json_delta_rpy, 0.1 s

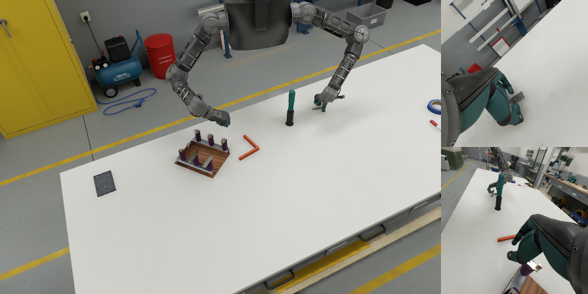R 407 -253 170, -30 9 -95, 22 98 2, 8, tips 15 31 124, 16 64 126, 6 44 74, -10 40 66. L 194 355 0, -4 0 -100, 100 2 -4, 15, tips 18 -26 107, 17 -68 108, 6 -43 75, -10 -40 66. Base. Camera 1720 -309 1340, -70 1 -71, 10 99 -8

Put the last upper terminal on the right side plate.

{}
